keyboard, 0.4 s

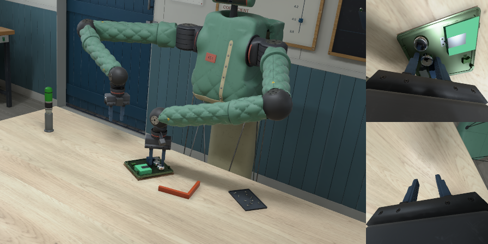R -247 767 2025, -1 100 0, 90 1 43, 43. L -34 864 1787, 1 100 0, -100 1 1, 40. Base. Camera 898, 3 35 94, 100 -9 0

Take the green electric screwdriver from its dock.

L> r16 w1
